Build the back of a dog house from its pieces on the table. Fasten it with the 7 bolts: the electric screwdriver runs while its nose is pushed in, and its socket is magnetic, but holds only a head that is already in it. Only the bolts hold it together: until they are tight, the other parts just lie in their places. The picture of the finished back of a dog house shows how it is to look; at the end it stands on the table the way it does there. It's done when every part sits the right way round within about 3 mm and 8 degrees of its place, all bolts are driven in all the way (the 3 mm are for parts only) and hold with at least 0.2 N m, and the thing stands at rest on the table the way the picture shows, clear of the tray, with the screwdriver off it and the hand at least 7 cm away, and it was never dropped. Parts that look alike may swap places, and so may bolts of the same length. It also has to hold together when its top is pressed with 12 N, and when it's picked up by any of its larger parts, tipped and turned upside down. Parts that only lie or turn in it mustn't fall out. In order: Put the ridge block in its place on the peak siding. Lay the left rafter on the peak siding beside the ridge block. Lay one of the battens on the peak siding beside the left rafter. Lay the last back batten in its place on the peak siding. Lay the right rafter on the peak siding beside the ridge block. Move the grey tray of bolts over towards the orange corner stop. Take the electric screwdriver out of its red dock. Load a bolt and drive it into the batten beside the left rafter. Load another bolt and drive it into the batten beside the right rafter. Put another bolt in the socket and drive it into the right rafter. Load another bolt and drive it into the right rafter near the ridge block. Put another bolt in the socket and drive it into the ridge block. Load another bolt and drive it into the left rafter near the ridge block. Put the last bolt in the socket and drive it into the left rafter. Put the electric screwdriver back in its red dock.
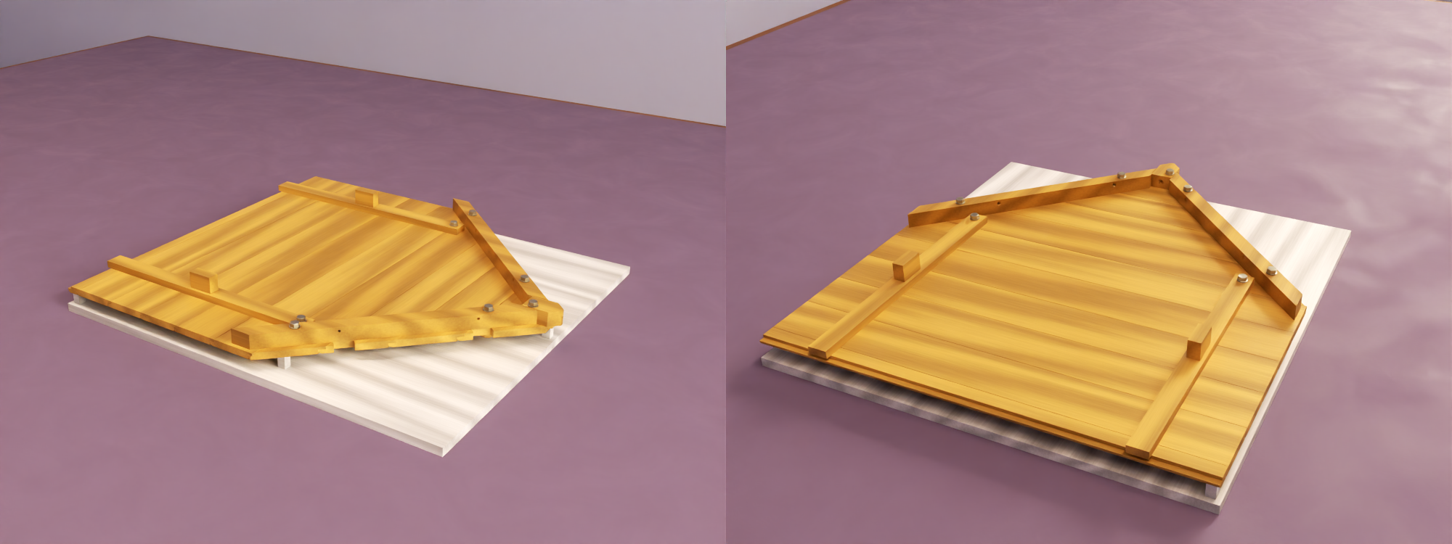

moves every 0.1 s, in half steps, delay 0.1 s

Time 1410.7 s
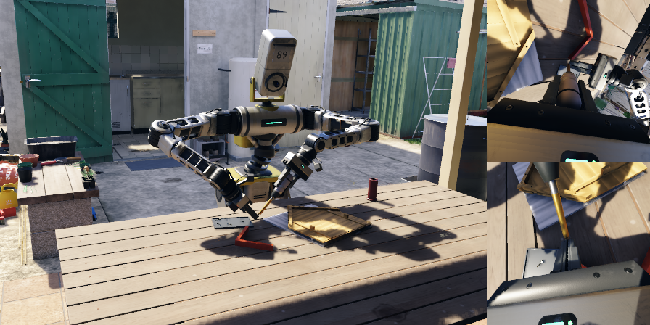C514 R513652642562574526539500408002e423581661 L534628650440576474431435470032e626580704

L496498498
L494498499
L494498499
L494498499
hold
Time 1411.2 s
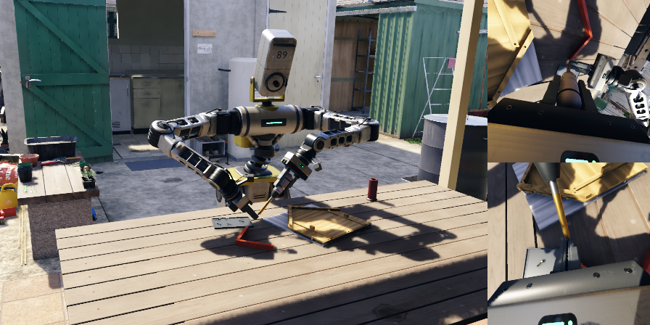C514 R513653642562574526539500408002e423581661 L533627649440576474430435470032e626580704

L497502502
L497504502
L500506503
hold
L501506502
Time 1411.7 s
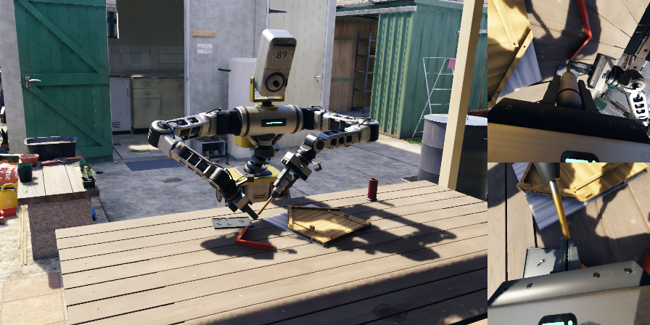C514 R512653642561574526539500408002e423581661 L533627649440575474431434470032e626580704

L500504500500500500500
hold
L497502500
hold
hold
hold
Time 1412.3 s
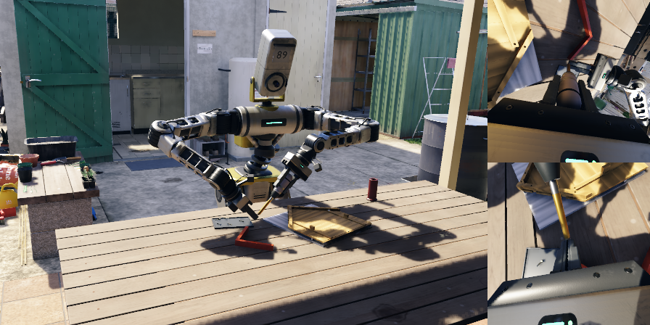C514 R512653642561574526539500408002e423581661 L533627649440575474431434470032e626580704

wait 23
L498502501496504498500
L496502501475532489500
L494502502449564477500
L494502502437580473500
L492502503434584473500
L494502502433584471500
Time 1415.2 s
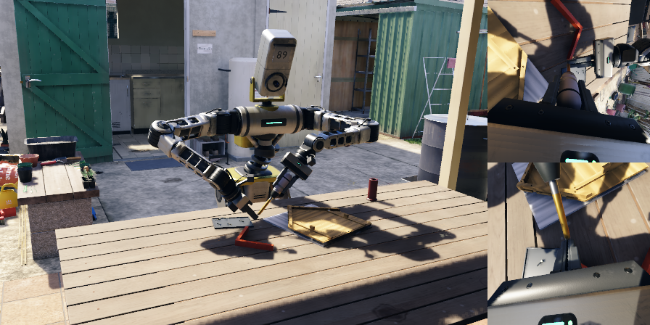C514 R512653642561574526539500408002e423581661 L532627649440575473420443520032e626581704

L493502505433584471500e495498496
L495504506435584470500
L496504505439580472500
L495506503460552482500
R504494499 L497504502485520493500
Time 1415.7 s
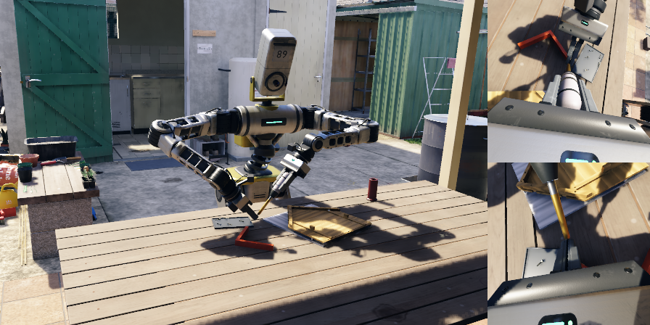C514 R512653642561575526539500408001e423581661 L532627650440575474459499591032e625581703

hold
hold
L498504501500500500500
hold
hold
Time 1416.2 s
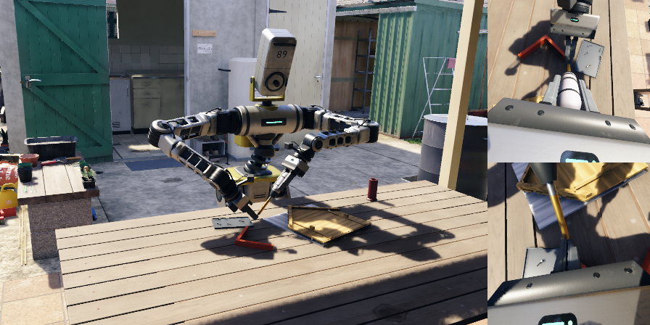C514 R512653642561575526539500408001e423581661 L531627650440575474467507594032e625581703

hold
hold
hold
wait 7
L497504500516482506500
L499504498542448517500
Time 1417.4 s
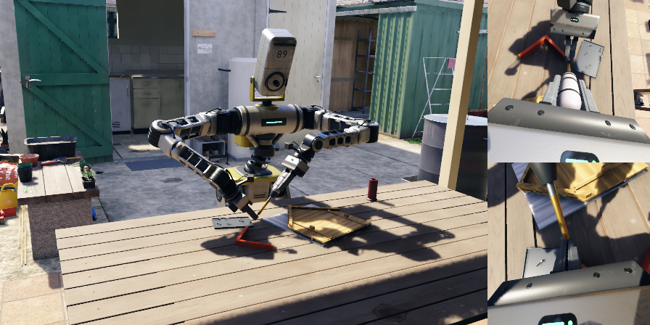C514 R513653642561575526539500408002e423581661 L531627650439575474467507594032e626581703

L499506498560424526500
L500506497567418529500e498496497
Re498502501 L500506497567418529500
L500502497568418527500
L503502500568416527500
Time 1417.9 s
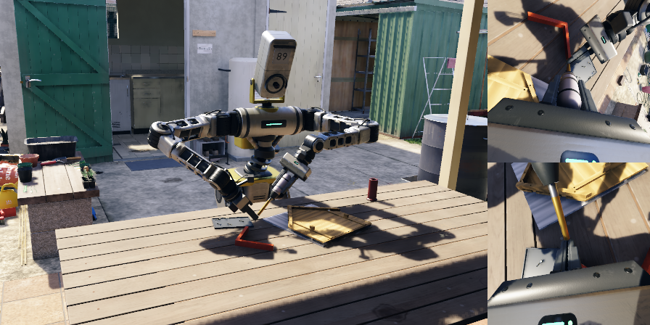C514 R513653642561574526539500408001e423582662 L532628649439575474424454546032e626581703

L501506502567416529500
L501504502551436520500
L500502500524470510500
hold
hold
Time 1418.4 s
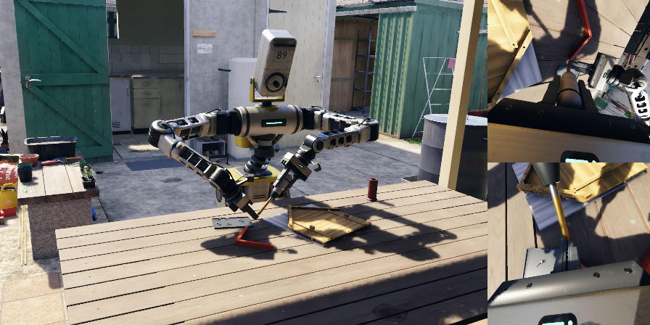C514 R513653642561574526539500408001e423581661 L533628649440575473431434470032e626580703

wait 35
R500498500
hold
hold
hold
hold
hold
hold
hold
hold
hold
hold
hold
hold
hold
hold
hold
hold
hold
hold
hold
hold
hold
hold
